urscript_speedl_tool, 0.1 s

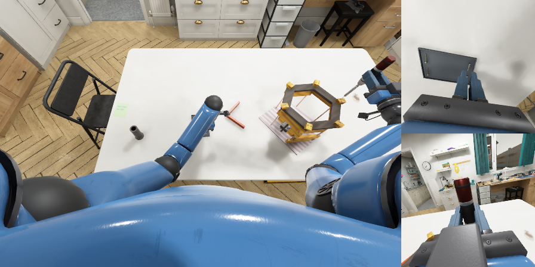R 663 463 476, -1 -1 100, 100 0 1, 30. L 22 768 395, -14 99 -1, 9 0 -100, 10. Base. Head 0 64. Camera 826, 0 90 44, 100 0 0

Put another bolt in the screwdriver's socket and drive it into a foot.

speedl(in_tool([0.000, 0.005, 0.005, 0.00, 0.00, 0.00]), a=5) # right
rq_move(255) # right
speedl(in_tool([0.009, 0.001, 0.055, 0.00, 0.00, 0.00]), a=5) # left
rq_move(228) # left
set_base([0.000, 0.000, 0.00])
set_head([0.00, 0.00])
